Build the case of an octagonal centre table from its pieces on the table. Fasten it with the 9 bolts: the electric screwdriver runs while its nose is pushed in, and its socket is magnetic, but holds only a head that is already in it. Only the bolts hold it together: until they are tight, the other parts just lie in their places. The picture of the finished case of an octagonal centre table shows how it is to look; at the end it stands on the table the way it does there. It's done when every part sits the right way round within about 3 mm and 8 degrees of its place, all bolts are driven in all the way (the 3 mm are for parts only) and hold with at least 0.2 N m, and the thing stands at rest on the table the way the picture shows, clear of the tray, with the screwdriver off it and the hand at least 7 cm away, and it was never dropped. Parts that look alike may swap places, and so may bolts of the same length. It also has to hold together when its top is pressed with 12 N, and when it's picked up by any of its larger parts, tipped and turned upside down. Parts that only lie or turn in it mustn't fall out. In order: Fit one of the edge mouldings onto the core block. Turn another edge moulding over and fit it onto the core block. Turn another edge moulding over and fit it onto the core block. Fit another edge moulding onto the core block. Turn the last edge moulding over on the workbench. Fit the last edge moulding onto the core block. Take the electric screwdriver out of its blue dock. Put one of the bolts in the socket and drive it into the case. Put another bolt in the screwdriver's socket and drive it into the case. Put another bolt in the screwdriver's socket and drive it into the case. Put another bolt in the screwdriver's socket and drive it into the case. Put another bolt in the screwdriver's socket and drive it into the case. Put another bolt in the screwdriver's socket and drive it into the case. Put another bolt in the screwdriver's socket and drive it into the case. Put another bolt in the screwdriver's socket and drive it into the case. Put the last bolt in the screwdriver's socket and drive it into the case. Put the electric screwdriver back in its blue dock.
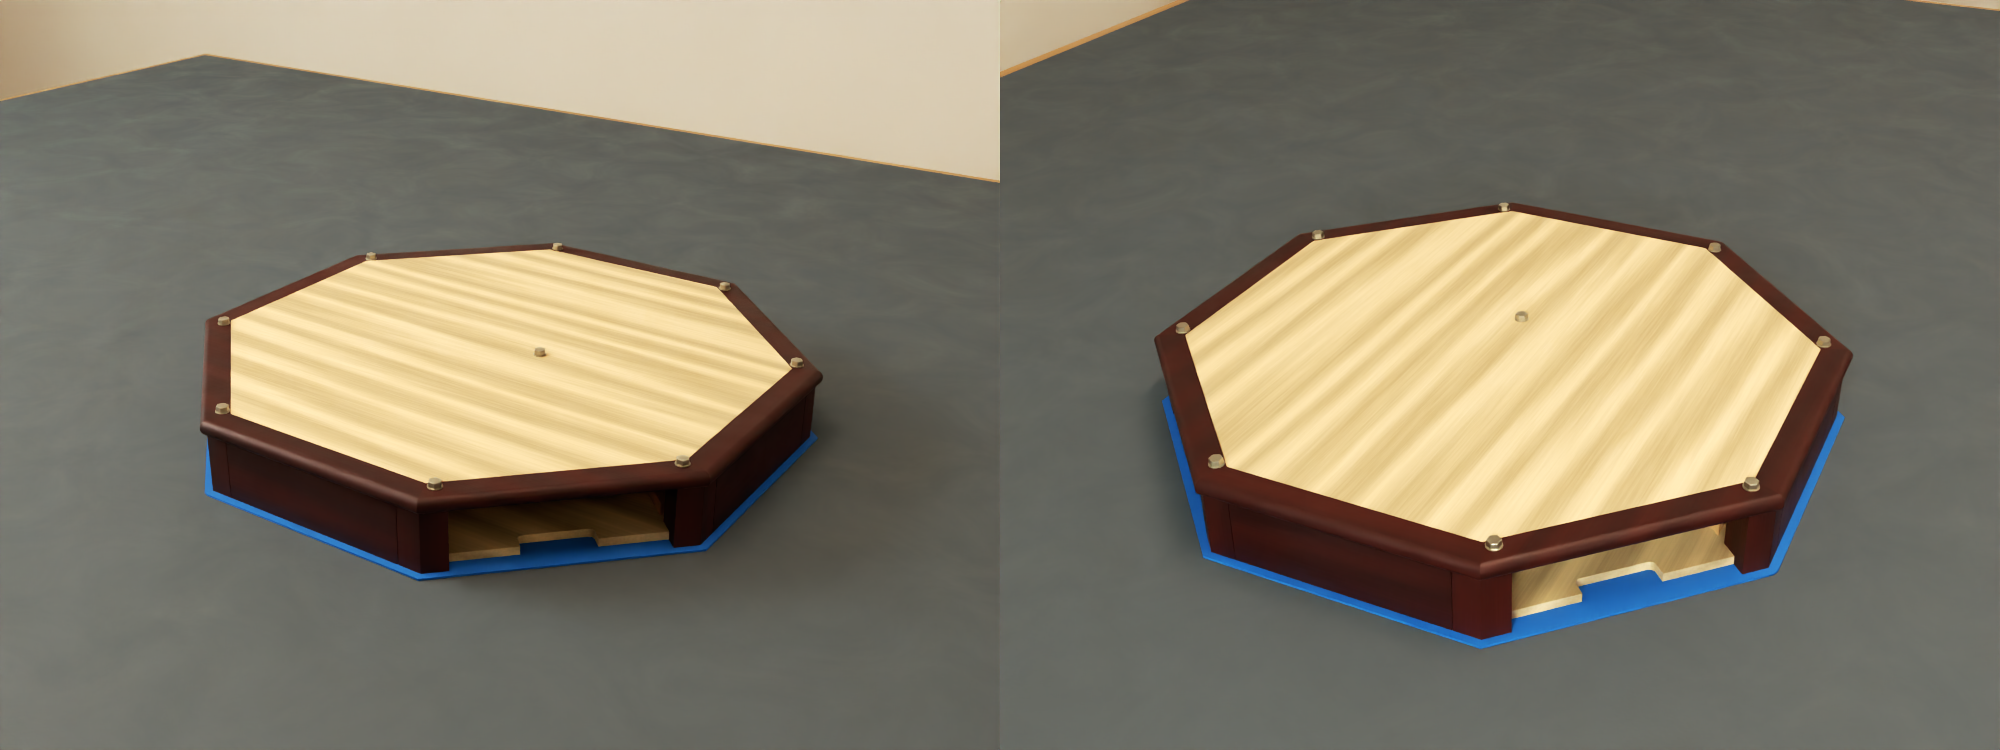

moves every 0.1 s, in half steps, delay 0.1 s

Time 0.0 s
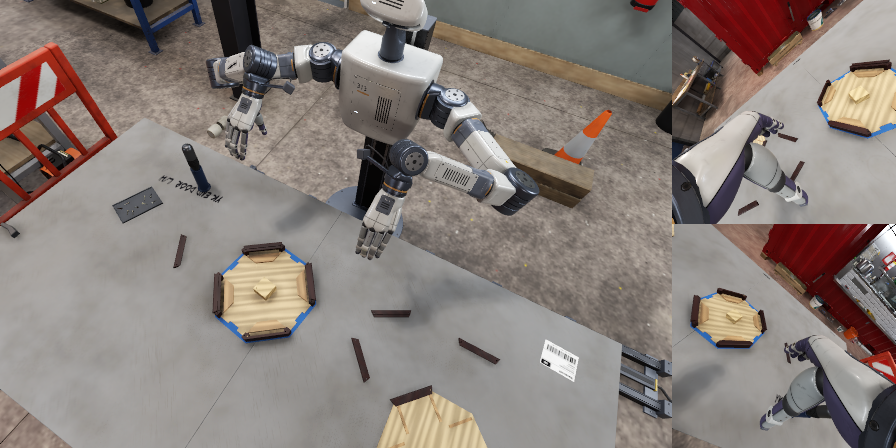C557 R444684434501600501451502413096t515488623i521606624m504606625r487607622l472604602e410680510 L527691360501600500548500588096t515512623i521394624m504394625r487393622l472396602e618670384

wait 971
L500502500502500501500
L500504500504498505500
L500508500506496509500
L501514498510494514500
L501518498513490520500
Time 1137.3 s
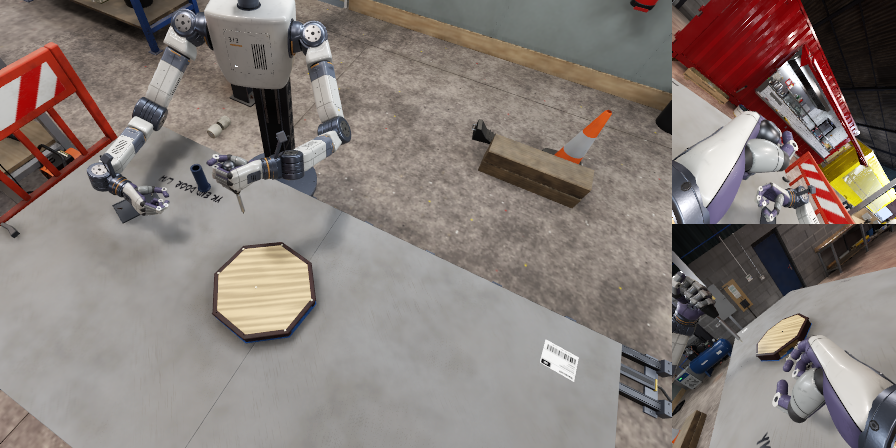C557 R371731414590535527529498404005t517532606i518562608m506544574r490540566l479539560e334722506 L422673401404494526525514596000t536437602i520464571m505466571r491470566l479472566e507715481

R415522516486498539500 L584524445498470499500e533504515
R419524518486498539500 L582522441500470500500l498488481
R416524519486498539500 L582524441500470500500
R415522521486498539500i500499500 L581526443501468498500
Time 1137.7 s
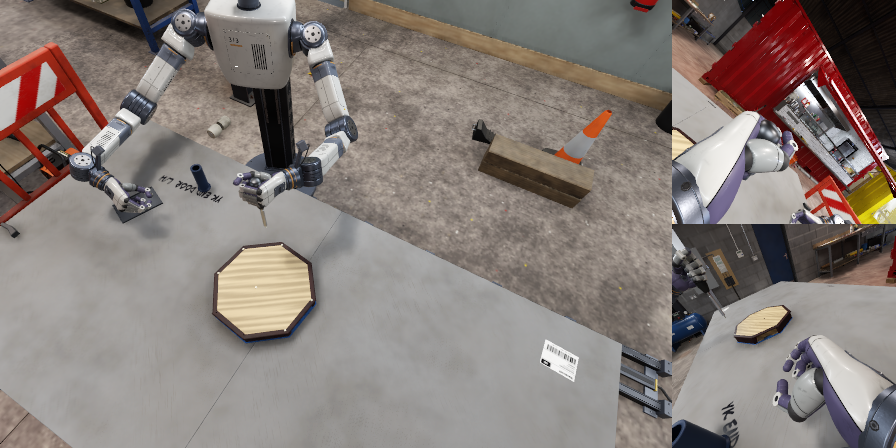C557 R354736417577559523530497405005t517533606i518562608m506544574r490540566l479539560e325717509 L438679388400494505504515599000t536437602i520464571m505466571r491470566l479472566e513716484

R414522522488500537500t500501499i500498499m500500499l500500499 L581530446501468498500
R415526523488500537500t501504498i501496498m500500497r500500497l500500498 L578532446499468497500
R417530520488498537500t501500500i500499500m500500501r499500500l500500501 L575540448498470499500
R421536518486498539500t500499501i500501501m500500502r500500501l500500501 L567550453500470500500
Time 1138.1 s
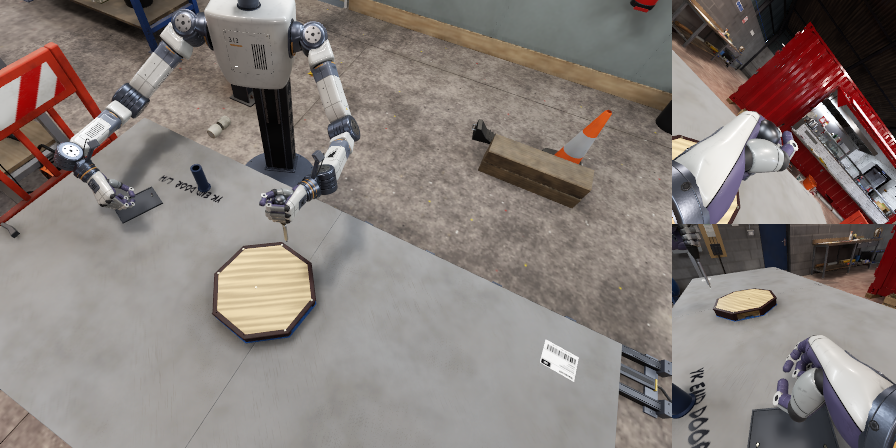C557 R337742421559579517532497405002t517534606i518560607m506544573r490540565l479539559e317714515 L455685376401494484483514598000t536437602i520464571m505466571r491470566l479472566e515717485

R425540516486498539500 L556558458500470500500
R430548516486498539500 L547556464501474498500
R437554516489500536500 L534550474501482498500
R450558515489500531500e485506531 L519540486501490498500
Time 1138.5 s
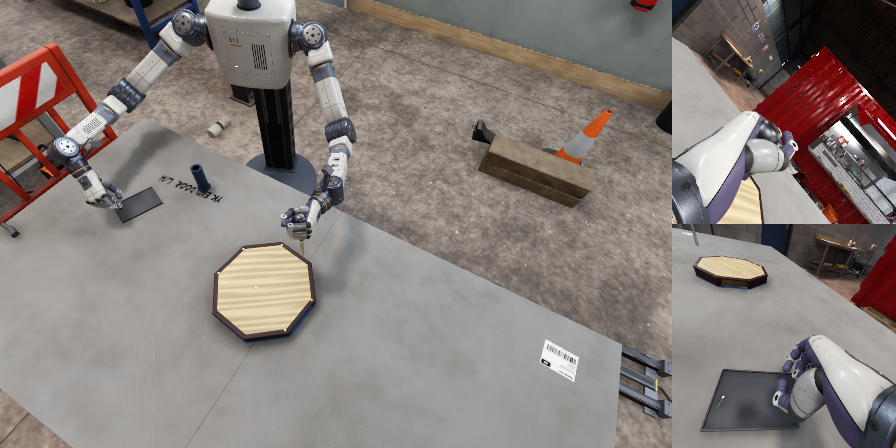C557 R321750424536593510534497406004t518533607i518561608m506543574r490540566l479539560e313714520 L467696366406494465465515592000t536437602i520464571m505466571r491470566l479472566e512721487

R465556510493500522500 L506528494l499487481
R482548505495500511500
R496532502
R499516502499500502500
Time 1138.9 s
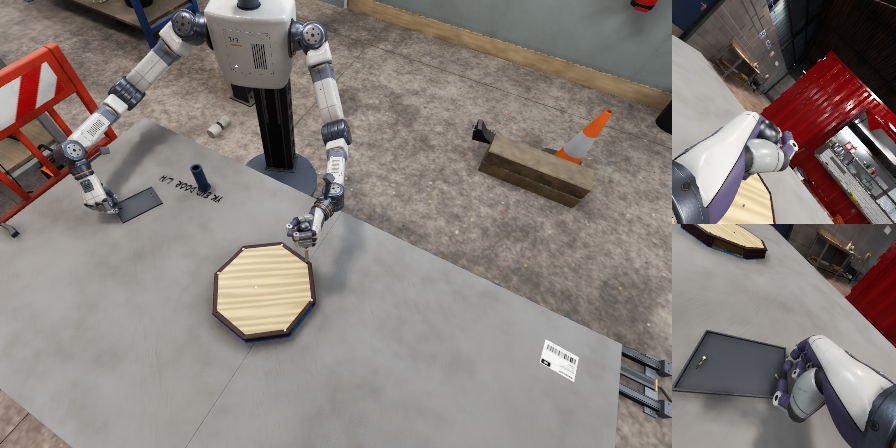C557 R313761426521598505534497406004t518533607i518561608m506543574r490540566l479539560e311715525 L470702364408494461461514591000t536437602i520464571m505466571r491470566l479472566e509722487

hold
hold
hold
hold
Li502492484
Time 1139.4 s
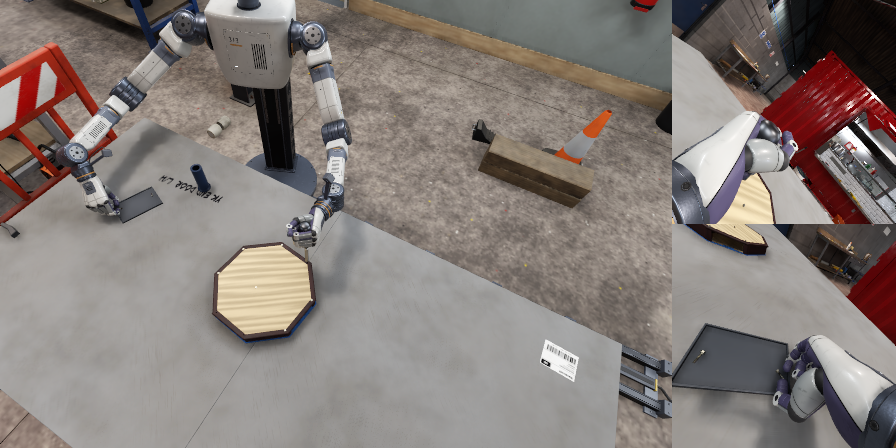C557 R312763426521598505534497406004t518533607i518561608m506543574r490540566l479539560e312716525 L470702364408494461461514591000t536437602i520464571m505466571r491470566l479472566e509722487

hold
hold
hold
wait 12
Lr498488489
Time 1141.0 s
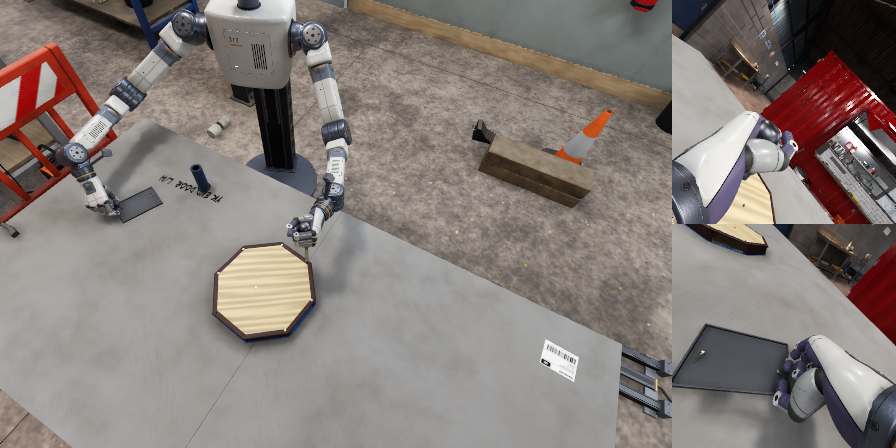C557 R312763426521598505534497406004t518533607i518561608m506543574r490540566l479539560e312716525 L470702364408494461461514591000t536437602i520464571m505466571r491470566l479472566e509722487

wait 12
Li501492484r499488489
hold
hold
hold
hold
hold
hold
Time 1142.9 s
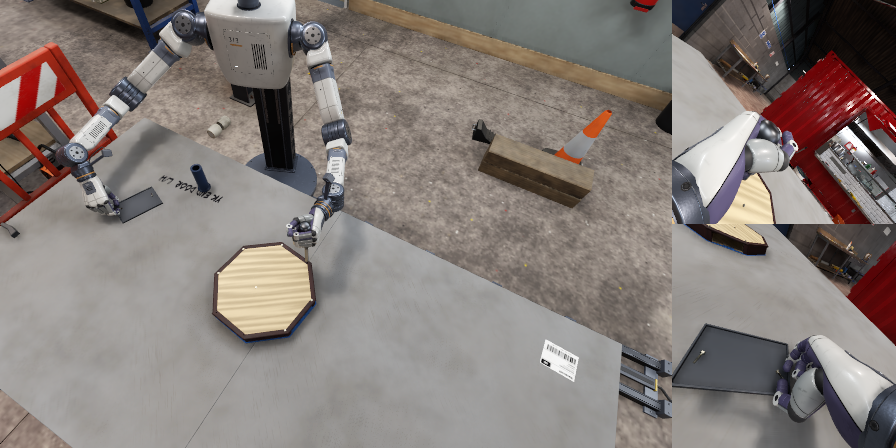C557 R312763426521598505534497406004t518533607i518561608m506543574r490540566l479539560e312716525 L470702364408494461461514591000t536437602i520464571m505466571r491470566l479472566e509722487

Lm500489484
hold
hold
hold
hold
Lm500489485
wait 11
Li502492485
hold
hold
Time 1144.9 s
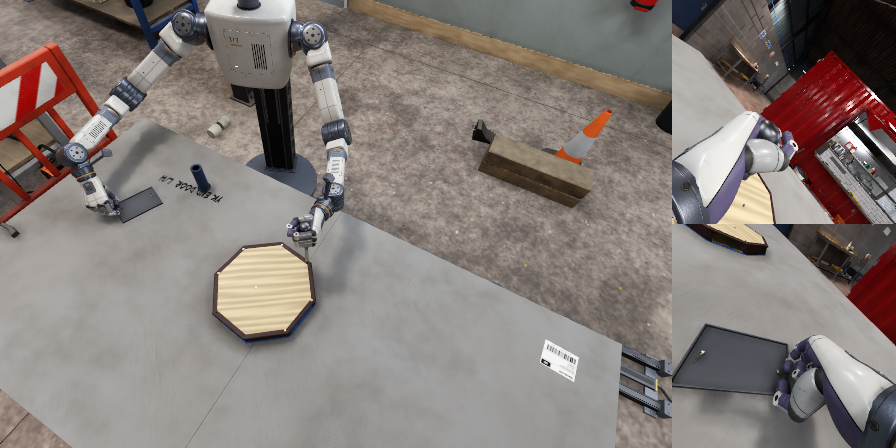C557 R312763426521598505534497406004t518533607i518561608m506543574r490540566l479539560e312716525 L470702364408494461461514591000t536437602i520464571m506466571r491470566l479472566e509722487

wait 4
R502500501502498501500
R503502499506494502500 L499502502
R503504499509492504500 L499504502r498488490
R501506498 L500504500
R500506500 L500502500
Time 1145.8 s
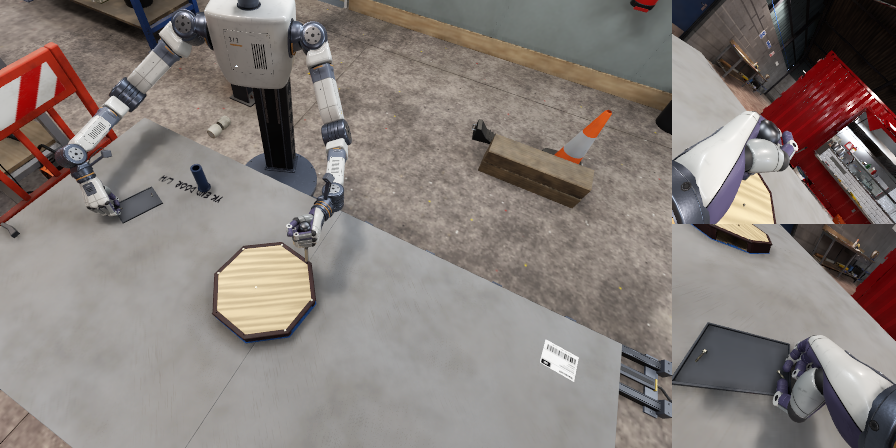C557 R313764426519598509537501407004t518533607i518561608m506543574r490540566l479539560e312715522 L469702364408494461461514591000t536437602i520464571m506466571r491470566l479472566e509723487

L499502502
Ri499500500 L497504501
hold
hold
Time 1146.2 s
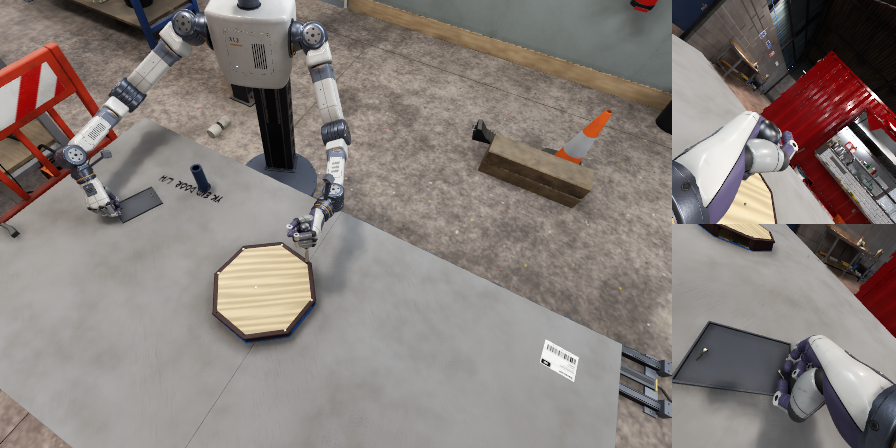C557 R313764426519598509538502407004t518533607i518561608m506543574r490540566l479539560e313715522 L470703364408494461461514591000t536437602i520464571m506466571r491470566l479472566e508723487

Li501492484m499489486
hold
Lr499488489
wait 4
Lm500489486
hold
Ri500500501
Rt500503500i500497501
Rt500505500i500495500 L500500500
Rt500504500i501494500 L500502500
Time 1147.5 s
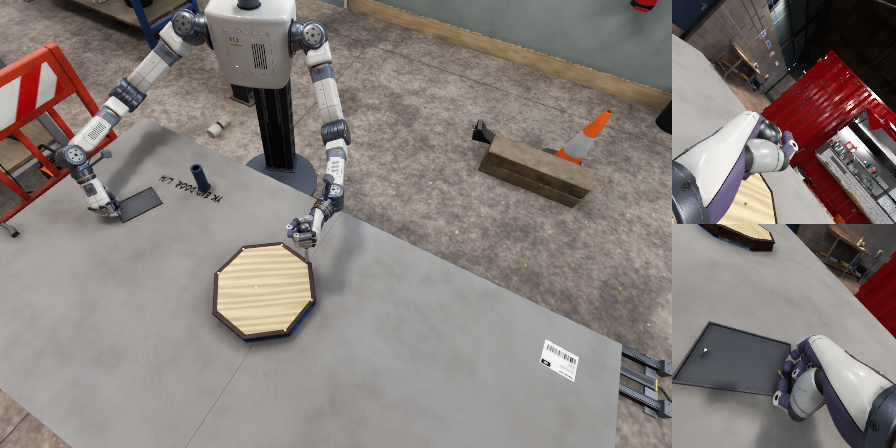C557 R313764426519598509538501408002t517535607i518560609m506543574r490540566l479539560e313715522 L470703364408495461461514591000t536437602i520464571m505466571r491470566l479472566e508723487

Ri501494499
Rt500501500i501495500 L500502500m500489485
Rt500501500i500495500
Rt500502500i500497500 L500502500
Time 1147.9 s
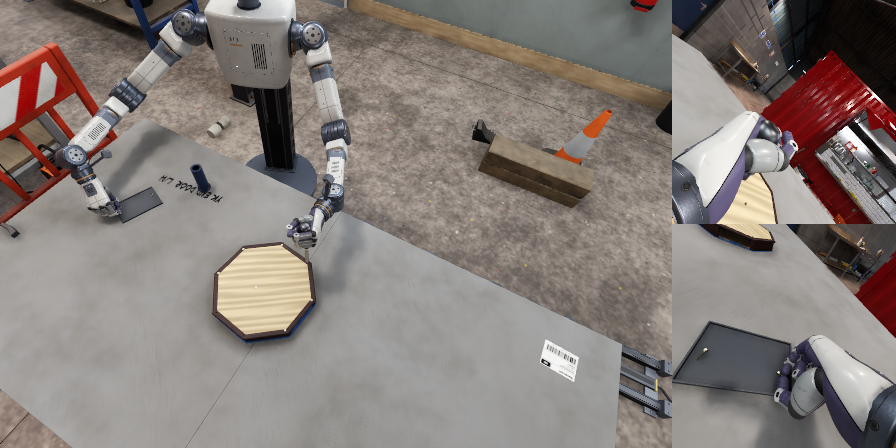C557 R313764426519598509538502408000t518538607i519553608m506543574r490540566l479539560e313715522 L470703365408495461461515591000t536437602i520464571m505466571r491470566l479472566e508723487

Rt500504500 Li502492484
Rt500500499i500499499
Rt500502498i501496497m500500499r500500499l500500499 Ll499488480
Rt500504497i501494496m500500497r500500497l501500497
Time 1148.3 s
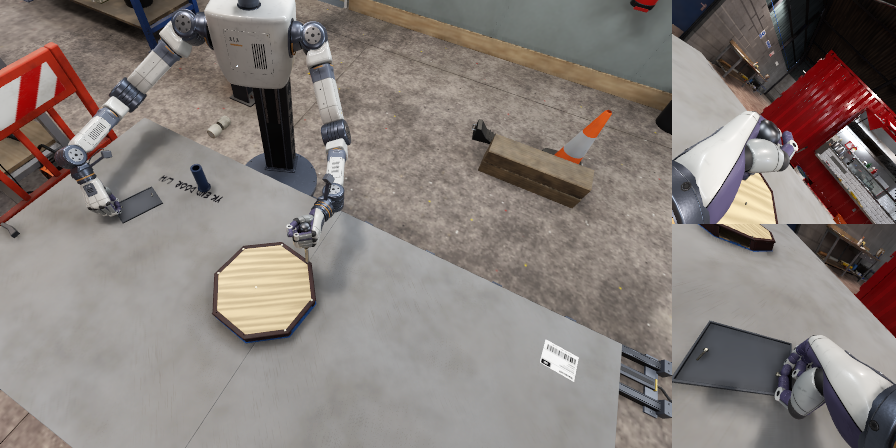C557 R313764426519598509538502408000t518539606i519552608m506543574r490540566l479539560e313715522 L470703365408495461461515591000t536437602i520464571m506466571r491470566l479472566e508723487

R498498499i501495497
R498494499m500500497r500500497l501500497 Lt499498499
R498486499m500500497r500500497l500500497
R500480500m500500497r500500497
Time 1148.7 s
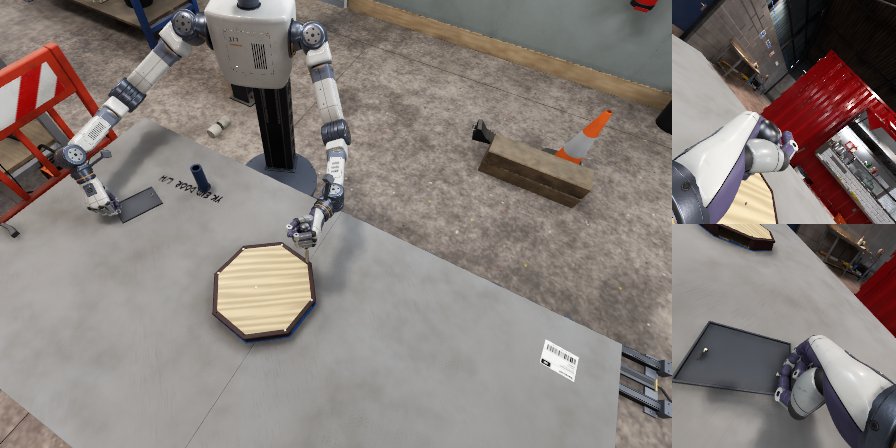C557 R313764426518598510538502407000t517539606i519552608m506544571r491540562l479539556e313715522 L469703365408495461461515591000t536437602i520464571m506466571r491470566l479472566e508723487

R500482500t501504498m500500497r500500497l500500498
Rm500500497r500500497l500501498
Rm500500497l500501498
Rm500500497r499501498l500501498
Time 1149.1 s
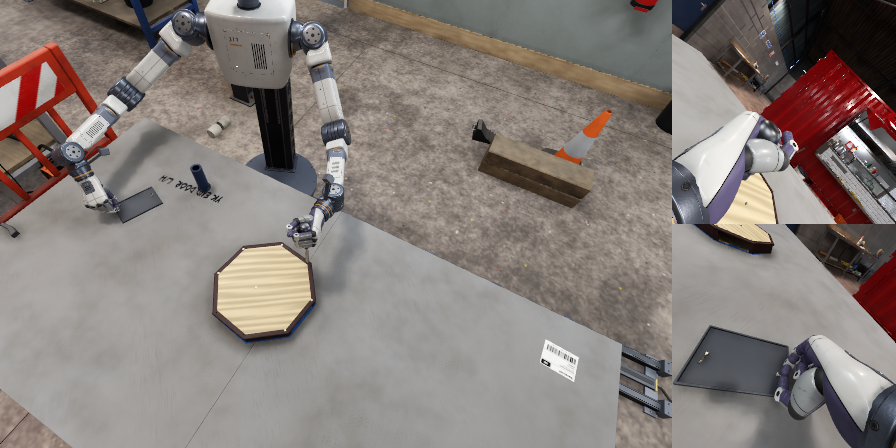C557 R313761426518598510538502407000t518539606i519552608m506544567r491540559l479540553e312714522 L470703365408495461461515591000t536437602i520464571m506466571r491470566l479472566e508723487

R501500498m500500497
Rm500501498l500501499
Rm500501498r500501499
Rl500501499
Rr500502499
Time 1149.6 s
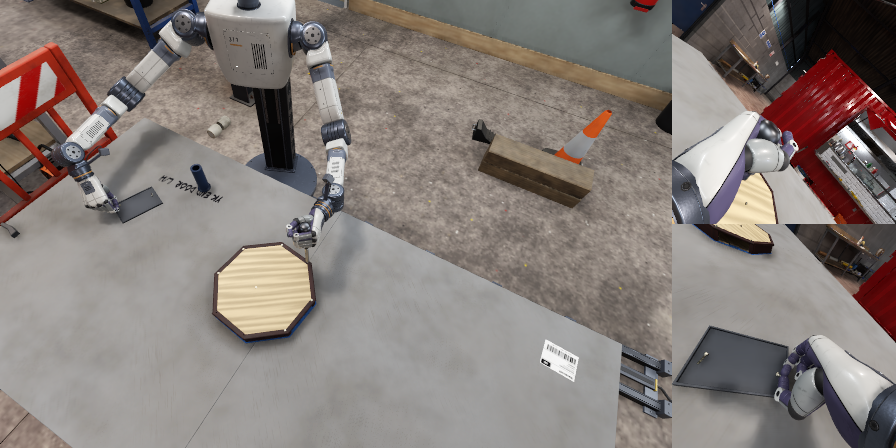C557 R313761426519598510538502407000t518539606i519552608m506545563r490541556l478541551e312714522 L469703365408495461461515591000t536437602i520464571m506466571r491470566l479472566e508723487

hold
Li501492484r498488489
hold
hold
hold
hold
hold
Ll499487481
hold
hold
hold
hold
Lr499488489
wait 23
Lr498488489
hold
hold
L500498500i501492485
L500494500e509500501
hold
hold
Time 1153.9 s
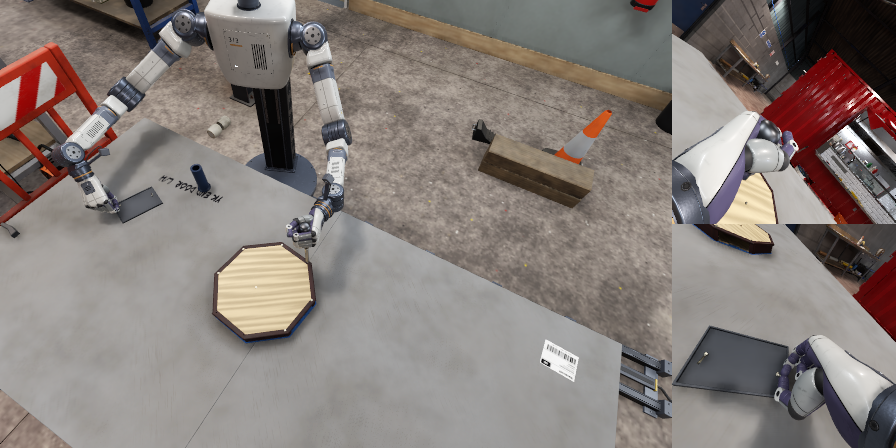C557 R313761426519598510538502407000t518539606i519552608m506545563r490542556l478542551e312714522 L469703365408495461461514591000t536437602i520464571m506466571r491470566l479472566e509723487

L502496501
L502500501l498488481
hold
L500500500
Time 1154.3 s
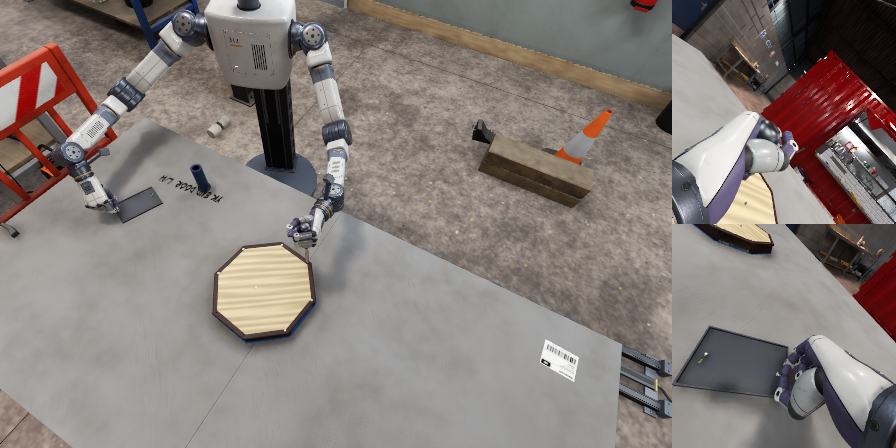C557 R313761426518598510538502407000t518539606i519552608m506545563r490542556l478542551e312714522 L470703365408495461461514591000t536437602i520464571m505466571r491470566l479472566e509723487

hold
hold
Lr499488489
Ll499487481
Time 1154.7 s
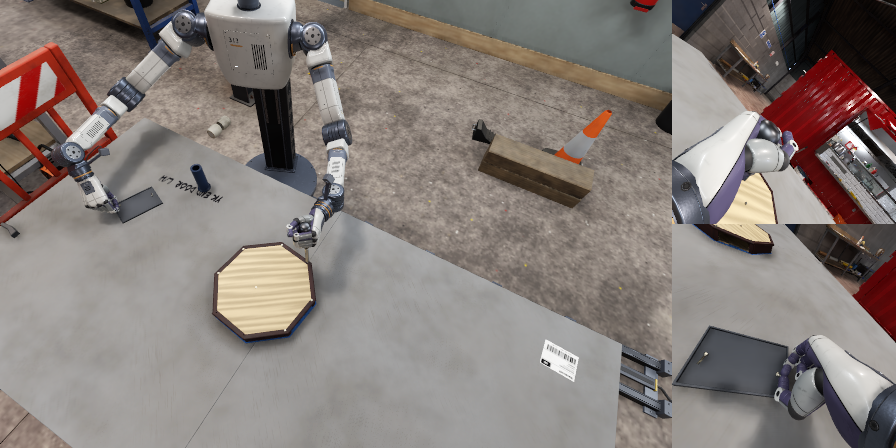C557 R313761426519598510538502407000t518539606i519552608m506545563r490542556l478542551e312714522 L470703365408495461461514591000t536437602i520464571m505466571r491470566l478472566e509723487

hold
hold
Li502492484
hold
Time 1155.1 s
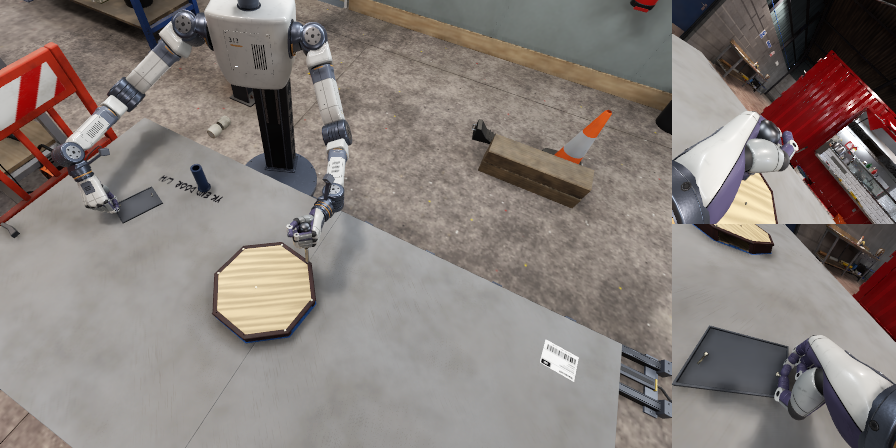C557 R313761426519598510538502407000t518539606i519552608m506545563r490542556l478542551e312714522 L470703365408495461461514591000t536437602i520464571m505466571r491470566l479472566e509723487

hold
hold
hold
Lm499489485l499487481
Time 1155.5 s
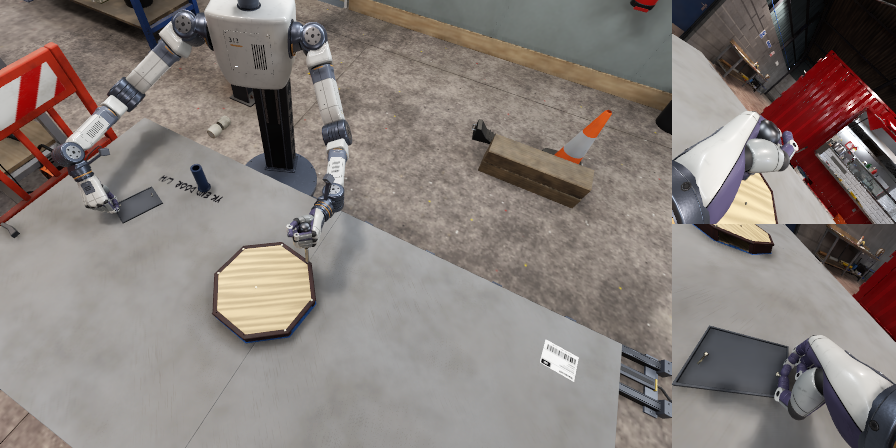C557 R313761426519598510538502407000t518539606i519552608m506545563r490542556l478542551e312714522 L470703365408495461461514591000t536437602i520464571m506466571r491470566l479472566e509723487

hold
hold
hold
hold
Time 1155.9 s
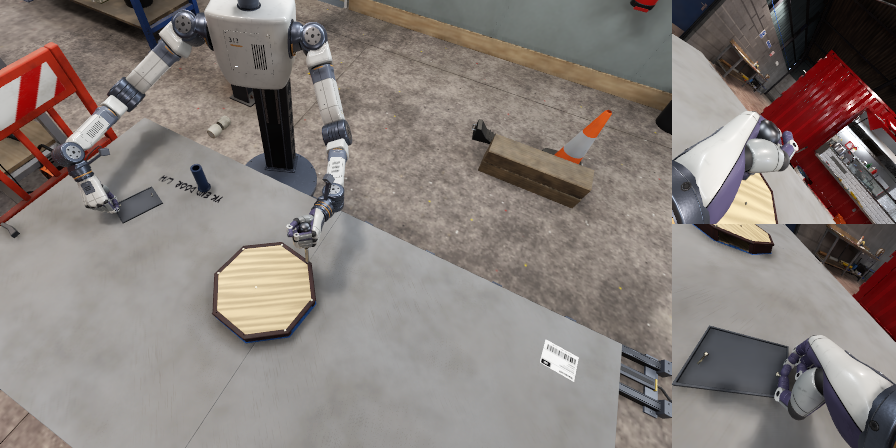C557 R313761426519598510538502407000t518539606i519552608m506545563r490542556l478542551e312714522 L470703365408495461461514591000t536437602i520464571m505466571r491470566l479472566e509723487

Lm500489485
hold
hold
hold
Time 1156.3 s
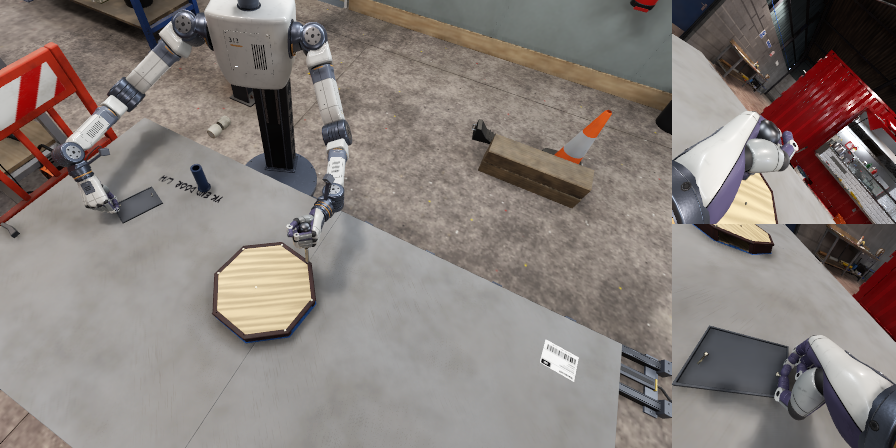C557 R313761426519598510538502407000t518539606i519552608m506545563r490542556l478542551e312714522 L470703365408495461461514591000t536437602i520464571m505466571r491470566l479472566e509723487

hold
hold
hold
hold
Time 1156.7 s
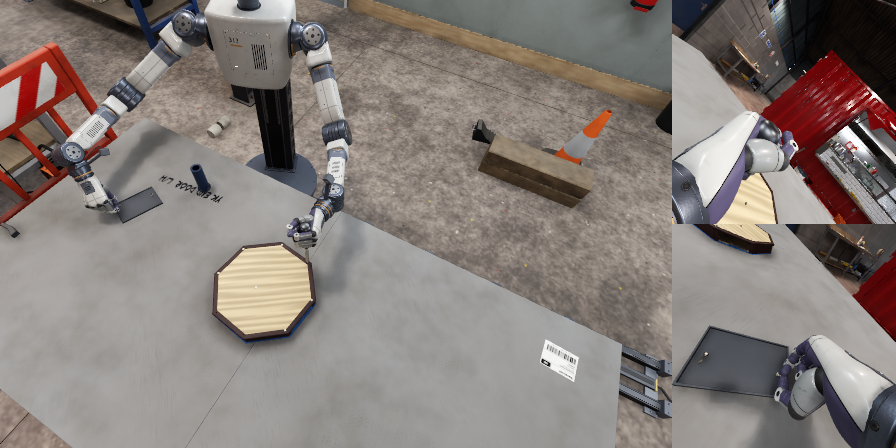C557 R313761426519598510538502407000t518539606i519552608m506545563r490542556l478542551e312714522 L470703365408495461461514591000t536437602i520464571m506466571r491470566l479472566e509723487

Li501492485
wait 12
Li501492484
hold
hold
hold
hold
hold
hold
Lm500489485
hold
Lr498488490
L500498500
L500496500
L500494500
hold
L500498500
L499502502r499488489
L499504502
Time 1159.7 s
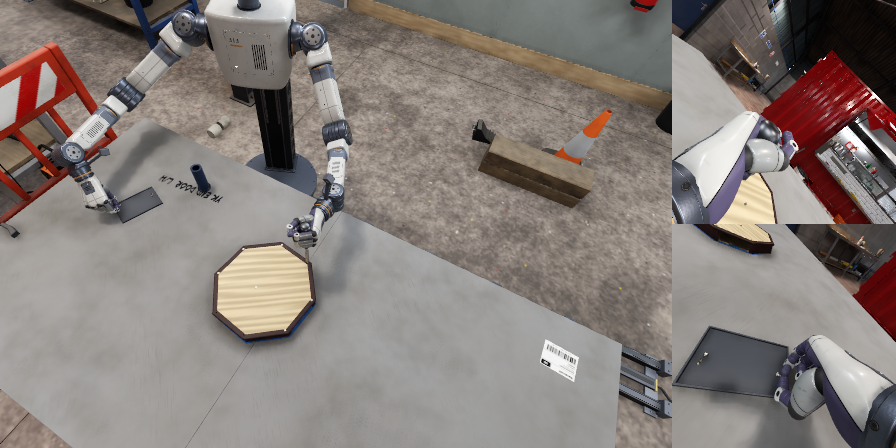C557 R313761426519598510538502407000t518539606i519552608m506545563r490542556l478542551e312714522 L470703365408495461461514591000t536437602i520464571m505466571r491470566l479472566e509723487

Li502492484
hold
hold
hold
Ll498488481
hold
hold
hold
hold
Ll499487481
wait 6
Li501492485
hold
hold
hold
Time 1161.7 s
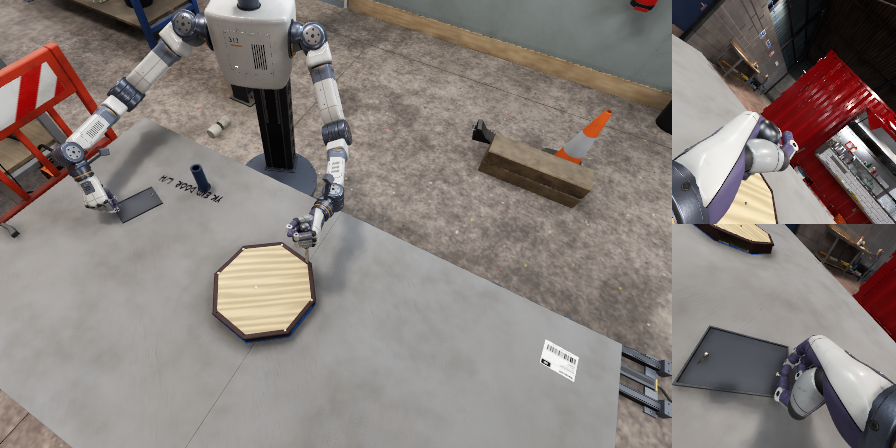C557 R313761426519598510538502407000t518539606i519552608m506545563r490542556l478542551e312714522 L469703365408495461461515591000t536437602i520464571m506466571r491470566l479472566e509723487

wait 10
Li501492484
hold
hold
hold
hold
hold
hold
hold
hold
hold
Ll499487481
hold
hold
hold
hold
hold
hold
hold
hold
L501498498
L501496498
L502494497
hold
L500498500
L499502502
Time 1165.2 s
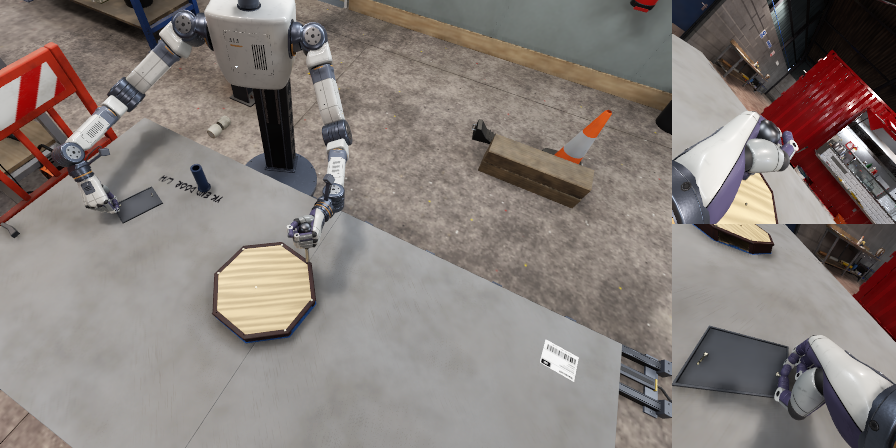C557 R313761426519598510538502407000t518539606i519552608m506545563r490542556l478542551e312714522 L470703364408495461461514591000t536437602i520464571m506466571r491470566l479472566e509723487

hold
hold
L500502500
hold
Lm499489485
Li502492485
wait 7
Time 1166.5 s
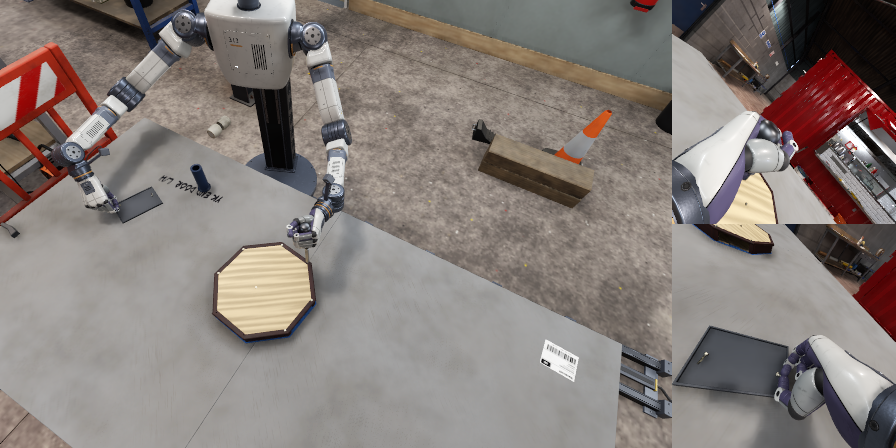C557 R313761426519598510538502407000t518539606i519552608m506545563r490542556l478542551e312714522 L470703364408495461461515591000t536437602i520464571m505466571r491470566l479472566e509723487

hold
Lm500489485
Ll498488481
hold
hold
Li501492484
hold
hold
Ll499487481
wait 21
Ll499487481
hold
hold
hold
hold
hold
hold
hold
hold
Lr498489489
R507490497501500496500
R517474497502500489500 L500500500
R536460493505502482500 L503500502
R556454491507504471500 L506498506
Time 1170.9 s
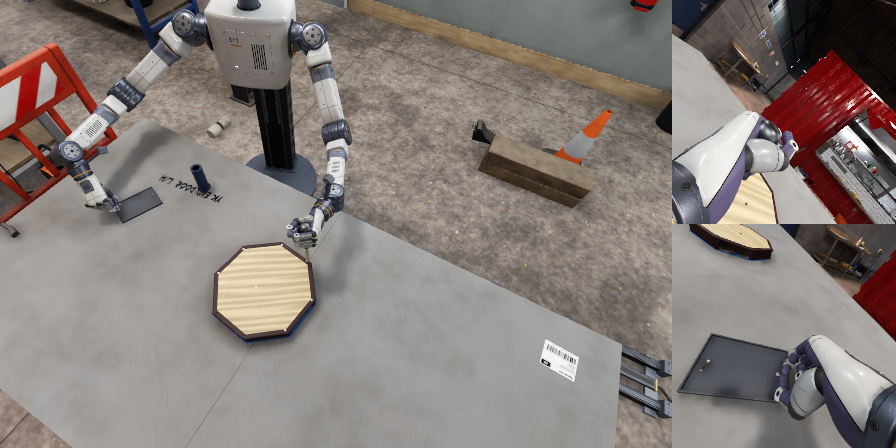C557 R315758426523597510538501407000t518539606i519552608m506545563r490542556l478542551e312714521 L470703364408495461461515591000t536437602i520464571m505466571r491470566l479472566e509723487

R568450487509506465500 L503498507
R572450485508508462500 L495498504
R576456486508508462500 L491498499
R579464489508506462500e517510489 L491498496r499488489
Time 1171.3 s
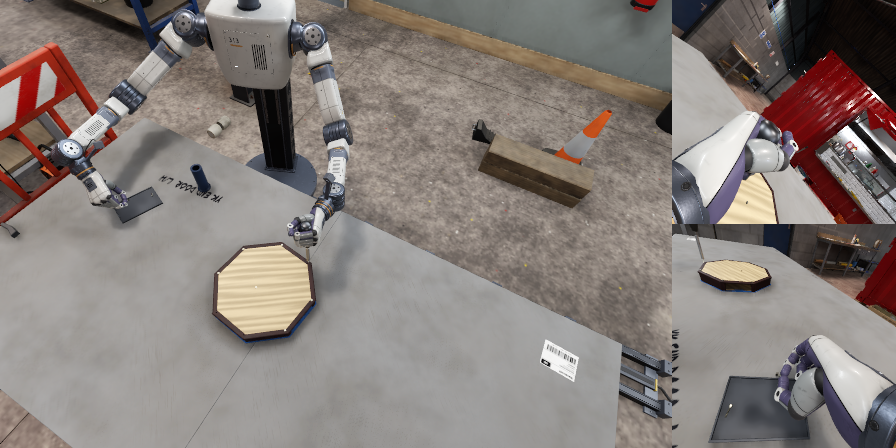C557 R329748423545588514533498406000t518539606i519552608m506545563r490542556l478542551e314714518 L470703365408495461461514591000t536437602i520464571m505466571r491470566l479472566e510724488

R583468490511506462500 L494498494m500489485
R584466486510506463500 L498498492
R586468485508506462500 L503498492
R584470486508508462500 L505498496
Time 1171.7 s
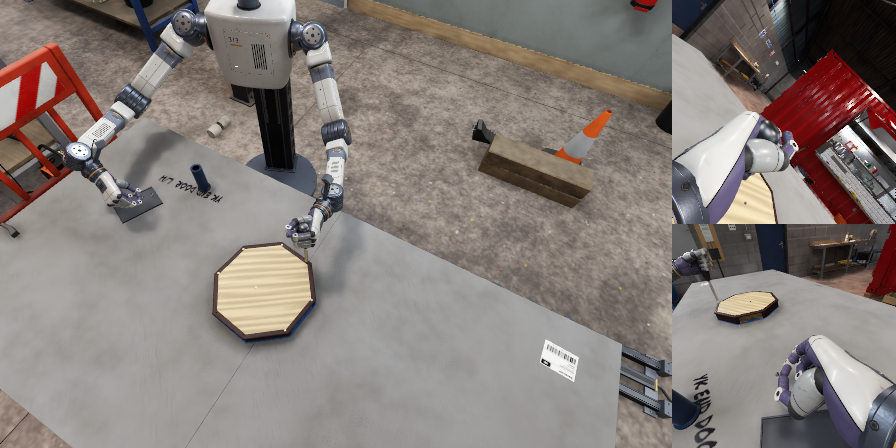C557 R346740421566573517529496404000t518539606i519552608m506545563r490542556l478542551e318717516 L469703364408495461461514591000t536437602i520464571m506466571r491470566l479472566e509723487

R588472486509508461500 L506498502
R589472484508506462500 L507498504
R589474484508506462500 L504498505
R590476487508508462500 L501498506
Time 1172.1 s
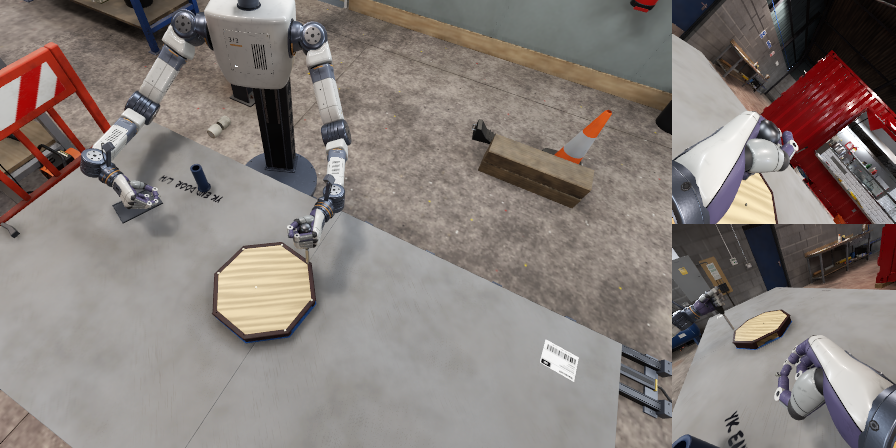C557 R364734417584552517523495403000t518539606i519552608m506545562r490542556l478542551e325723514 L470703364408495461461514591000t536437602i520464571m506466571r491470566l479472566e508723487

R589478489508508462500 L498498506
R587478488508508462500 L495498504
R588478486508506462500 L494498501
R592474484509506461500e554528495 L493498496
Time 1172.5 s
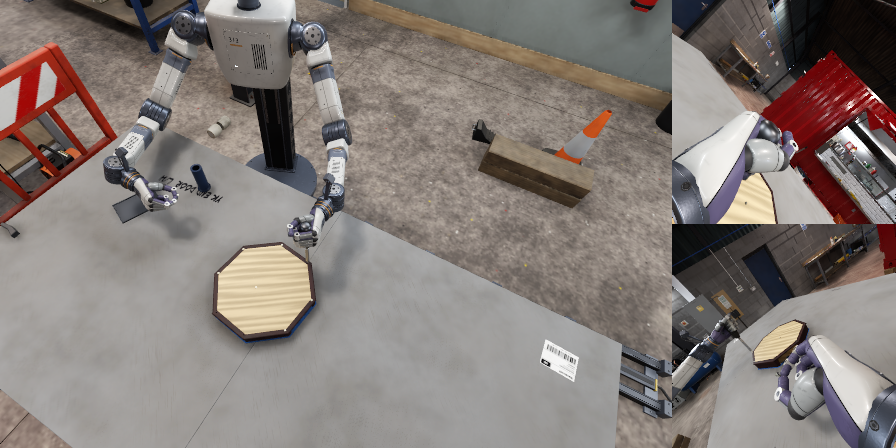C557 R382729415595529515517495401000t518539606i519551608m506545562r490542556l478542551e335730513 L470703365408495461461514591000t536437602i520464571m506466571r491470566l479472566e509723488

R593474487508508462500 L496498495
R589474489508508462500i501496498 L499498494l498488482
R585476491508508462500
R584474488510506463500 L503498499
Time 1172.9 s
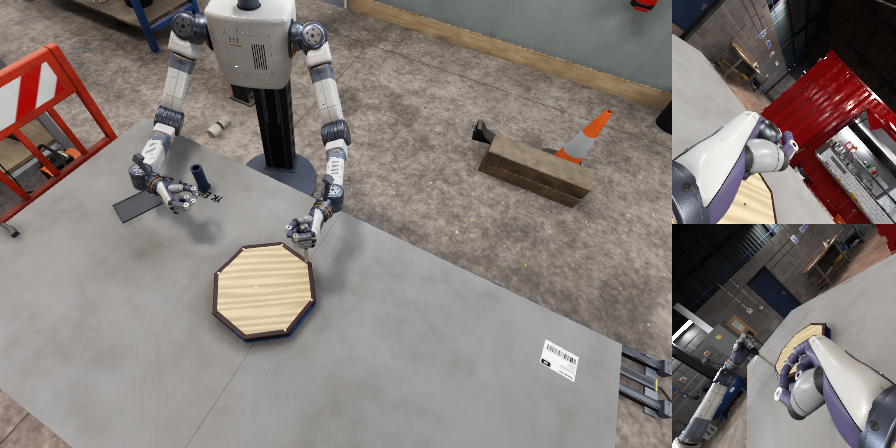C557 R400723412599502511511498401000t518539606i520551608m506545562r490542556l478542551e346735513 L469703364408495461461514591000t536437602i520464571m506466571r491470566l479472566e508723487

R570478488508506469500 L504500501
R556484491505504477500 L505500503
R532492495503504485500
R516496498 L499500504l499487481
